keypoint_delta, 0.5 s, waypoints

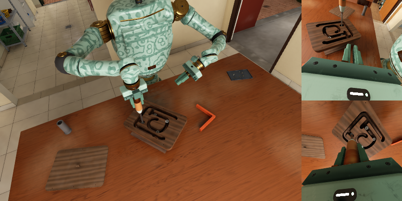R -131 592 505, 0 100 0, 90 0 43, 34. L 79 628 669, -82 47 -32, -37 0 93, 9. Base. Camera 840, -9 75 65, 99 11 0

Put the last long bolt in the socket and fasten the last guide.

R503501498508501504491501496 L500500500499500504502500496
